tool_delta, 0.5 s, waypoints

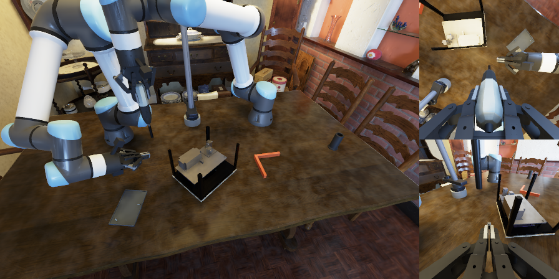R -268 546 529, 69 36 62, 67 0 -74, 2. L -232 300 581, 0 100 1, -75 1 -67, 32. Camera 1446, 0 66 76, 100 0 0

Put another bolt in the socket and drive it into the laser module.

R530485527500533501498 L500501504500500500490
